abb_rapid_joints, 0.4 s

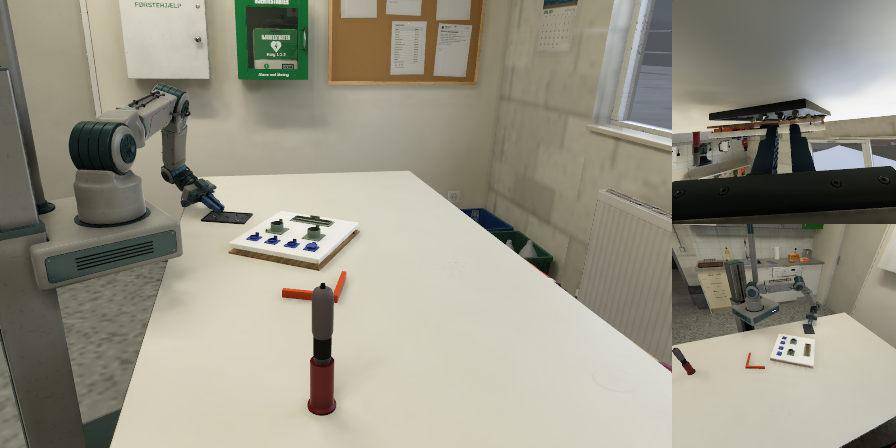R joints -44 77 19 71 -63 95 -21, 476 303 30, 30 -85 -44, 94 33 0, 12. Torso joints 545. Base. Camera -253 -1186 569, 60 72 -34, 77 -64 2
MoveAbsJ [-43.6,76.6,18.9,71.3,-63.1,95.2,-20.6], vmax, fine, tool0;
g_MoveTo 12.1;
Set_torso [544.9];
Set_base [0.0,0.0,0.0];

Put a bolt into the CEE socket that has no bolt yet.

MoveAbsJ [-41.7,76.5,17.8,74.1,-63.9,92.6,-19.4], vmax, fine, tool0;
